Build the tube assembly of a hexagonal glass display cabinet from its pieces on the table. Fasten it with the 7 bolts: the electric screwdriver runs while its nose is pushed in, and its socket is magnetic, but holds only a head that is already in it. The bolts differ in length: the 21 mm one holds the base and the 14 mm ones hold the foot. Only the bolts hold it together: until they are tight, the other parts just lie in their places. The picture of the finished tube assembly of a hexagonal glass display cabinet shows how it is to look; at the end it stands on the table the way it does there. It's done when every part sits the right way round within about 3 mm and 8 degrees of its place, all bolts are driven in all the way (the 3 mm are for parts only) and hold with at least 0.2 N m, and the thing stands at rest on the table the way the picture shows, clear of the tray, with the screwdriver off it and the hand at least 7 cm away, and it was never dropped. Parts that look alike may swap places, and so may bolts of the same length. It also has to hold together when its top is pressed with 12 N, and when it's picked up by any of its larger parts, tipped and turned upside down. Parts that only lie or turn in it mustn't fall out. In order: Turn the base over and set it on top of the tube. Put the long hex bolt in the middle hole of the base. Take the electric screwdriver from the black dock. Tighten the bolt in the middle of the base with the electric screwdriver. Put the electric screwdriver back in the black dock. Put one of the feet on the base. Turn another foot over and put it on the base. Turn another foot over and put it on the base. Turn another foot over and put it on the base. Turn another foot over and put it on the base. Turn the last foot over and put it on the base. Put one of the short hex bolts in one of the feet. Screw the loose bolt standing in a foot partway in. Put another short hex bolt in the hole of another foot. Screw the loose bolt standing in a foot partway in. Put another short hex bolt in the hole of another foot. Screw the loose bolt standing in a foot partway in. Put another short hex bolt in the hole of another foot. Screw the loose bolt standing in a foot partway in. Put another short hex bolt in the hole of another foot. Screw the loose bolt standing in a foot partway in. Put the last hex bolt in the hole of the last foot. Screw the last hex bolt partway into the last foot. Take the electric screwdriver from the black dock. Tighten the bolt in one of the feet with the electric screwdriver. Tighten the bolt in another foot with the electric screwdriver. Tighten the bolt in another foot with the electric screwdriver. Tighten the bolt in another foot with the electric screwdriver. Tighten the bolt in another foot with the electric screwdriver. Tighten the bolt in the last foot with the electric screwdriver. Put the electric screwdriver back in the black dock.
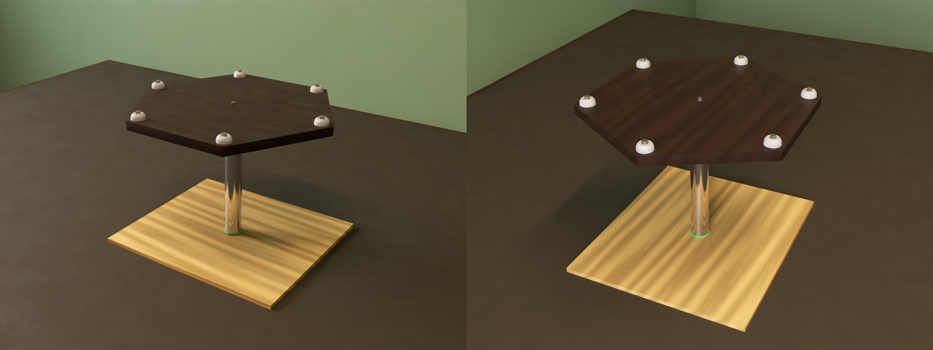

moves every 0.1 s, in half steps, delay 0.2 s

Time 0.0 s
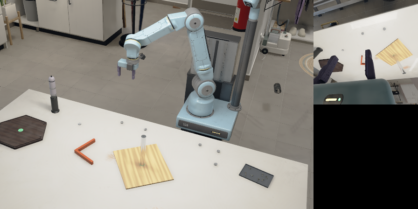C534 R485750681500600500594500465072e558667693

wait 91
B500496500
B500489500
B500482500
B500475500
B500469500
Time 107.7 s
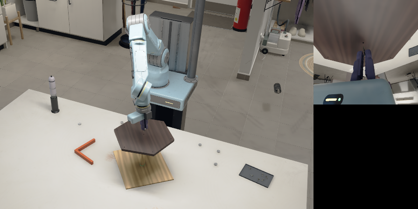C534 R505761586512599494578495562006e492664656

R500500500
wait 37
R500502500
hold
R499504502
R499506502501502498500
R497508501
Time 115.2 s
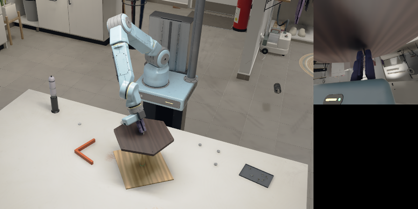C534 R504766587537587468577491564006e469669663

hold
hold
hold
hold
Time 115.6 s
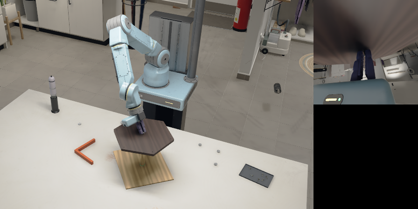C534 R504768587537587468577491564006e468670663

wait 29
R500502500500500500514
R500502500500500500507
hold
hold
R500500500
R502498501
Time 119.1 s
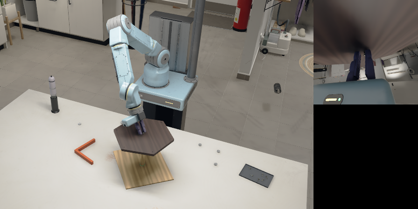C534 R504768587537587468577491564013e468670663

R502496501
R502490501
R498484504500500500535
R488476509501500503500
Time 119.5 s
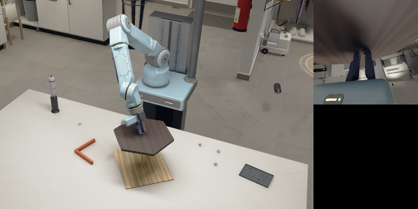C534 R504767587537587468577491564013e469669663

R475474521503500504500
R457478538506500506500
R438484551507500508500
R427490563509498509500
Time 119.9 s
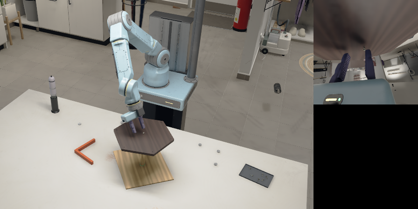C534 R502763590535588469577492563046e469666667

R420494568510498510500
R416496571510500510500
R417494569510500510500
R418496567512498511500
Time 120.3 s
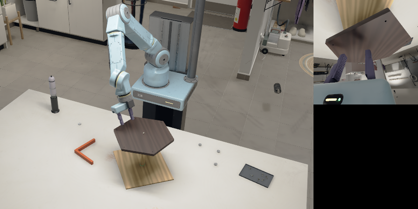C534 R487760603530592475577493563048e466660677

R415496568512498511500
R417496569512500511500
R417496569510500510500
R417496569510498510500
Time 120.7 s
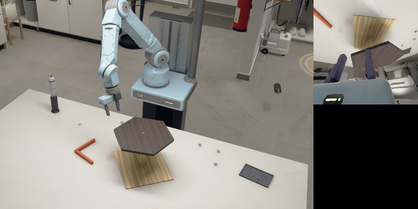C534 R469759618522596482577494563048e464656687

R417496569510498510500
R420496568511500513500
R417496569511500513500
R415494568512500511500
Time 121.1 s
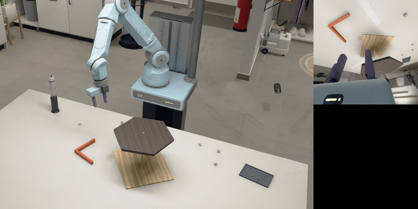C534 R451758633515598490577495563048e463653696

R413494569510500510500
R415494568510498510500
R417494569510498510500
R417494569511500513500
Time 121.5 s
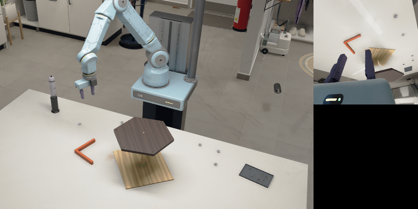C534 R433757648507600498578496563048e461652702

R417494569511500513500
R418492567510500510500
R417494569510500510500
R416494571511498513500
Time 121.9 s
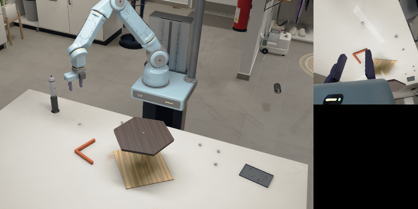C534 R415756664498600506578498563048e459653706

R416492571511498513500
R417492569510500510500
R417494569510500510500e472520521
R421496566510500510500
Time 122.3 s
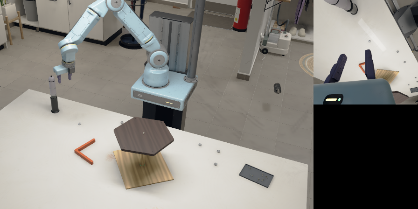C534 R397754679490599514577499563048e455655710

R428500561510498510500
R442506548509498509500
R461512531505500507500
R477514517
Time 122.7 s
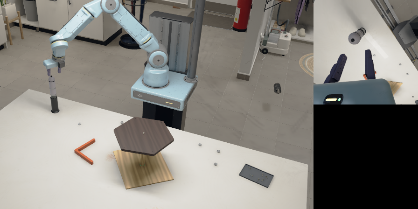C534 R380753694483596521577499564048e449659714

R489512508
R497506501
R500502500
hold
